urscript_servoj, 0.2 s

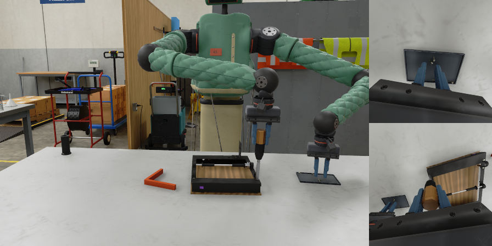R joints 81 11 -94 76 -96 84 -115, 844 122 194, -4 -2 -100, 0 -100 2, 31. L joints 49 58 -72 101 65 -77 29, 710 382 28, 0 0 -100, -24 -97 0, 22. Torso joints 782. Camera 1870 -37 475, -97 -10 -21, -10 99 0
servoj([1.4108, 0.1967, -1.6407, 1.3189, -1.6756, 1.4639, -2.0100]) # right
rq_move(184) # right
servoj([0.8602, 1.0047, -1.2593, 1.7580, 1.1419, -1.3417, 0.5102]) # left
rq_move(204) # left
set_torso([0.782])

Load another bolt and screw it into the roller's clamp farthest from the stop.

servoj([1.4066, 0.2022, -1.6316, 1.3114, -1.6624, 1.4597, -2.0263]) # right
rq_move(207) # right
servoj([0.8602, 1.0052, -1.2593, 1.7596, 1.1415, -1.3419, 0.5112]) # left
